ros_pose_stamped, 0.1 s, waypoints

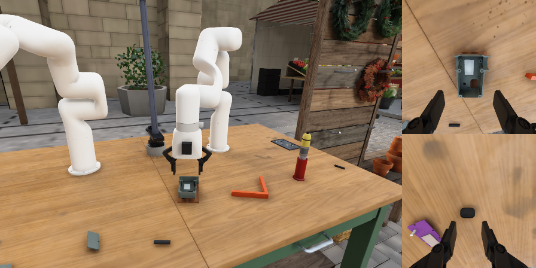R 451 -667 69, 0 0 -100, 95 -31 0, 44. L 405 17 103, 0 0 -100, 39 92 0, 80. Camera 1054 -230 480, -86 39 -33, 41 91 3
right_pose: {position: {x: 0.4511, y: -0.6672, z: 0.0685}, orientation: {x: -0.809, y: -0.588, z: 0.000, w: 0.000}}
right_gripper: {position: 0.0439}
left_pose: {position: {x: 0.4055, y: 0.0167, z: 0.1035}, orientation: {x: -0.197, y: -0.980, z: 0.001, w: 0.001}}
left_gripper: {position: 0.0805}

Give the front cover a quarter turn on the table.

right_pose: {position: {x: 0.4510, y: -0.6672, z: 0.0686}, orientation: {x: -0.809, y: -0.588, z: 0.002, w: 0.000}}
left_pose: {position: {x: 0.4067, y: 0.0164, z: 0.0890}, orientation: {x: -0.198, y: -0.980, z: 0.001, w: 0.000}}
left_gripper: {position: 0.0798}
